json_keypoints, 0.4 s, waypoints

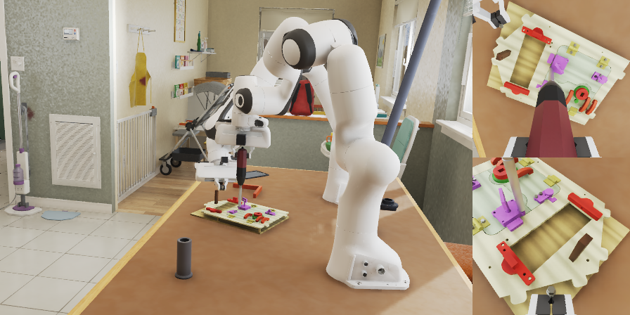R 535 -139 72, -27 73 -63, 93 38 4, 2. L 444 -32 234, 1 -2 -100, -100 0 -1, 34. Camera 208 1623 590, 15 -96 -22, -99 -16 4
{"right": {"points": [566.7, -226.2, 148.1, 524.7, -143.1, 71.6, 544.7, -135.0, 72.5]}, "left": {"points": [443.6, -29.9, 353.6, 417.2, -32.0, 233.5, 471.4, -32.1, 233.8]}}

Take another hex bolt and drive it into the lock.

{"right": {"points": [563.7, -200.7, 134.6, 521.9, -115.8, 60.1, 540.8, -108.9, 60.1]}, "left": {"points": [444.8, -29.6, 354.8, 435.4, -31.7, 234.7, 455.4, -31.7, 234.8]}}
